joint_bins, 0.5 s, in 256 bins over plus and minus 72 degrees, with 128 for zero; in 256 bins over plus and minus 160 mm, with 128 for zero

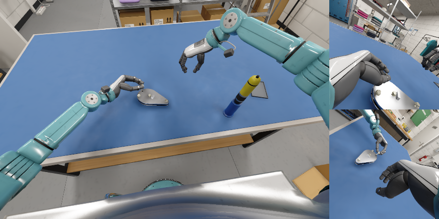R joints 82 39 -72 72 101 -64 -46, 598 -187 892, 0 0 -100, 33 94 0, 25, tips 15 27 124, 24 67 126, 6 67 125. L joints 42 29 -49 79 97 -19 19, 590 40 833, 2 -94 -35, -100 -1 -1, 6, tips 15 -37 124, 21 -57 125, 4 -59 125. Torso joints 256. Base. Head -8 58. Camera 157 -10 1296, 52 -7 -85, -14 -99 0

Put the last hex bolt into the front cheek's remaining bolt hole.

128 128 128 128 128 128 128 68 128 128 128 128 128 128 128 128 128 122 122 139 122 141 122 109 6 128 128 128 128 128 128 128 128 128 128 128 128 128 128 128
